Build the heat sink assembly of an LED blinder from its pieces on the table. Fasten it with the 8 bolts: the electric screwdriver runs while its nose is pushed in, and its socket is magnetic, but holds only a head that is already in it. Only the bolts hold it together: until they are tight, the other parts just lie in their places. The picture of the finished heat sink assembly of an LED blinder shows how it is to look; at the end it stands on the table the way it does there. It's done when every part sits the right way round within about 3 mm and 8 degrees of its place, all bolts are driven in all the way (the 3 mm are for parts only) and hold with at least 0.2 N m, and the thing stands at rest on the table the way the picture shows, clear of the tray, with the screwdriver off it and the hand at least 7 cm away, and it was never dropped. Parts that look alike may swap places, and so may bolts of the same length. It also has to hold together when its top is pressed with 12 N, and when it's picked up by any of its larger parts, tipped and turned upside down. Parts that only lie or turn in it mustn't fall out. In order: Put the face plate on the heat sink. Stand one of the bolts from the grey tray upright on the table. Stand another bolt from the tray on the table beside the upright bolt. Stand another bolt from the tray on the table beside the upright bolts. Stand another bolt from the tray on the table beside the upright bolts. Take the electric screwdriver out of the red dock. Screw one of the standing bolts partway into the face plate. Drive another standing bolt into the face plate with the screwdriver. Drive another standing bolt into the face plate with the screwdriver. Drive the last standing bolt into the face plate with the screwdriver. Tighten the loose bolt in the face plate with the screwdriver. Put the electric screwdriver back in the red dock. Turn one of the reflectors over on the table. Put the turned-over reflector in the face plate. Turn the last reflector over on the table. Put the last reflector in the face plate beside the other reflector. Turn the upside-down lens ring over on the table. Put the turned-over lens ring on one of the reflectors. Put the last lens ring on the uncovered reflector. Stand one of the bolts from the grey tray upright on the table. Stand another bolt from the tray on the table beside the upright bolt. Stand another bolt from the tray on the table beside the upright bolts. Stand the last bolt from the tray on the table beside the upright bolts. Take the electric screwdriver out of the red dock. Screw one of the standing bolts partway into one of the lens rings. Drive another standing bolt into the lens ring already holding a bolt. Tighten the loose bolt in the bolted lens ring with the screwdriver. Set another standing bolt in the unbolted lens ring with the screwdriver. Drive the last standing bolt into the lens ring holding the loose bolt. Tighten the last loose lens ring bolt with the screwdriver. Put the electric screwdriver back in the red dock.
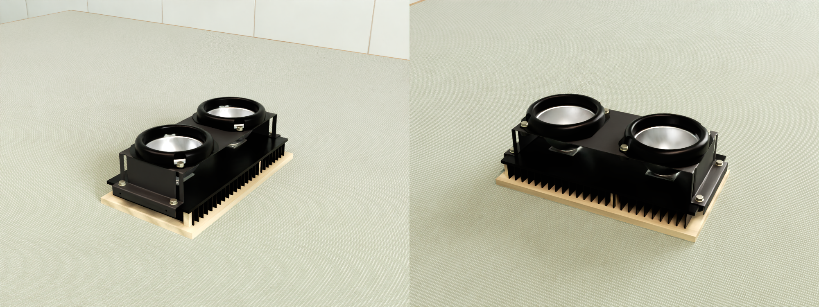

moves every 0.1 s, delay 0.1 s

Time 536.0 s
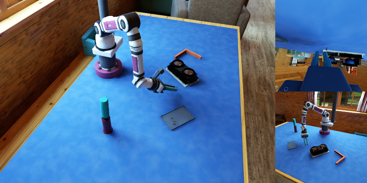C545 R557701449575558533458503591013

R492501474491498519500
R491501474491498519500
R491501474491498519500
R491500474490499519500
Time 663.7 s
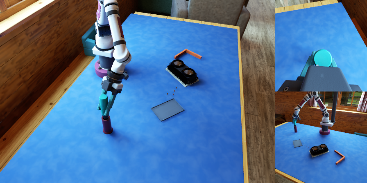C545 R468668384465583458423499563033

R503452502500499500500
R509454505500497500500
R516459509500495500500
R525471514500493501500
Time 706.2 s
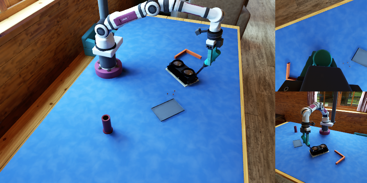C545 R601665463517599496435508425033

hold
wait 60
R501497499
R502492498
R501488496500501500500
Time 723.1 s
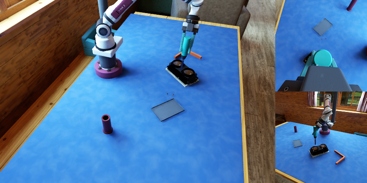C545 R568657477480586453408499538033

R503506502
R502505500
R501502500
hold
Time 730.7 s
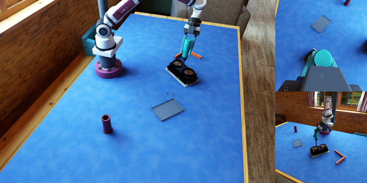C545 R569662478478586453409499541033

R500500500
hold
hold
R500499500
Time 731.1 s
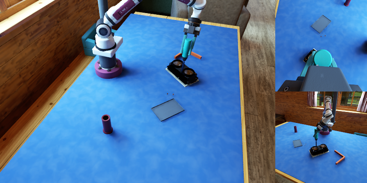C545 R569662478478586453409499541033

hold
hold
hold
hold
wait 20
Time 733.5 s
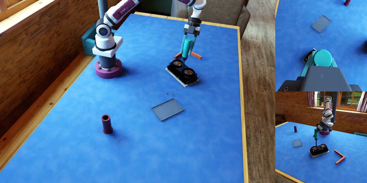C545 R569662478478586453409499541033

hold
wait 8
R500500501
hold
R500501501
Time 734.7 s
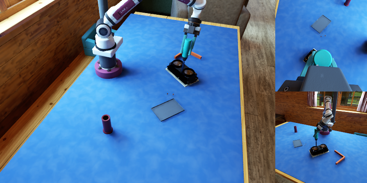C545 R569662478478586453409499541033

R500502500
R500503500
R500504500
hold
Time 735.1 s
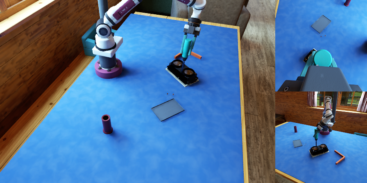C545 R569663478478586453409499541033

R500503501
hold
hold
R500503500
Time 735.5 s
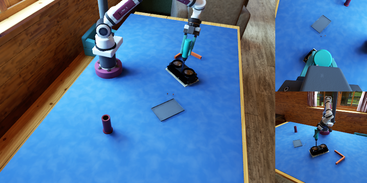C545 R569663478478585453409499541033

hold
hold
R499503500
hold
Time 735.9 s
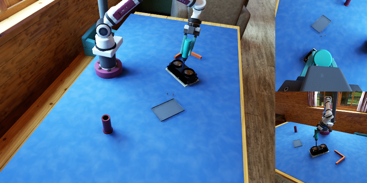C545 R569663478478585453409499541033

hold
hold
R500503500
hold
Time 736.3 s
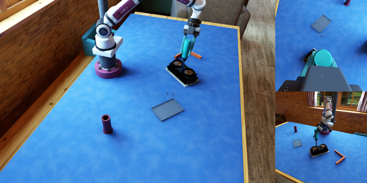C545 R569664478478586453409499541033

hold
hold
hold
R500503500
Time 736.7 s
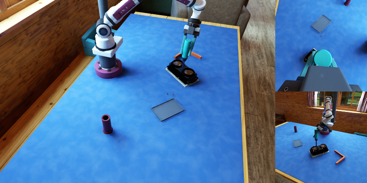C545 R569664478478586453409499541033

hold
hold
hold
R499503500
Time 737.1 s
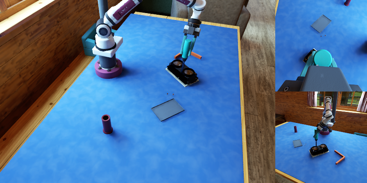C545 R569664478478586453409499541033

hold
hold
hold
hold
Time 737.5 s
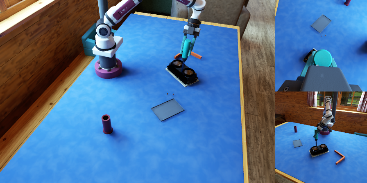C545 R569664478478586453409499541033

hold
hold
hold
hold
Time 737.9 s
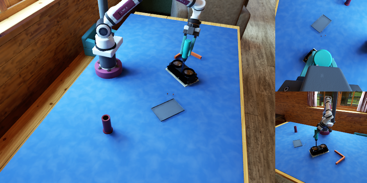C545 R569664478479586453408499540033

hold
hold
hold
hold
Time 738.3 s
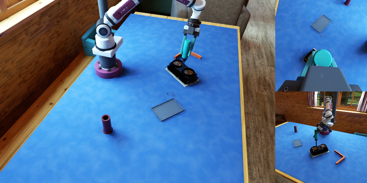C545 R569664478478586453409499541033

hold
hold
hold
hold
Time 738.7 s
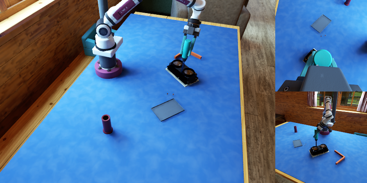C545 R569664478478586453409499541033

hold
hold
hold
hold
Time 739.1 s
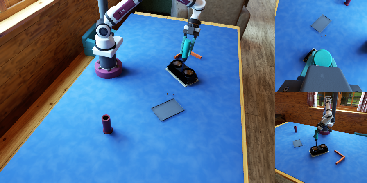C545 R569664478478586453409499541033

hold
hold
hold
hold
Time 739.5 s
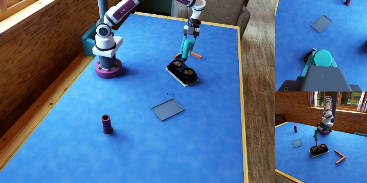C545 R569664478478586453409499541033

hold
hold
hold
hold
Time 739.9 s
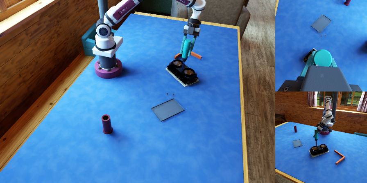C545 R569664478478586453409499541033

hold
hold
hold
hold
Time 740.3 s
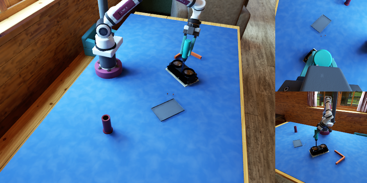C545 R569664478478586453409499541033

hold
hold
hold
hold
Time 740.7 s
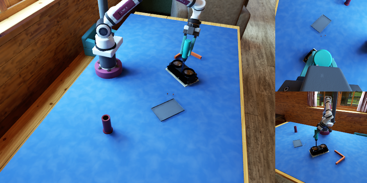C545 R569664478478586453409499541033

hold
hold
hold
R500500500
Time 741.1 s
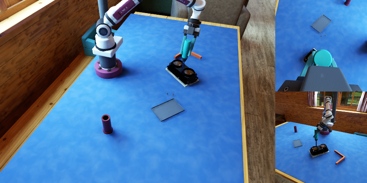C545 R569664478478586453409499541033

R500499500
hold
R499500501
hold
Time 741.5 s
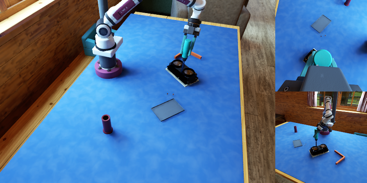C545 R569663478478586453409499541033

R498501501
R498501501501500499500
R496501501500500497500
R495501501500500496500
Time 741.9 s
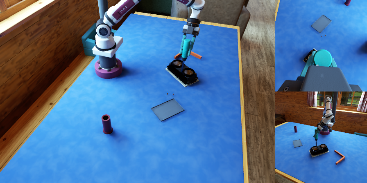C545 R568663478481586452409502541033

R495500502500500496500
R494500502499500495500
R493501502499500494500
R492501501500501494500
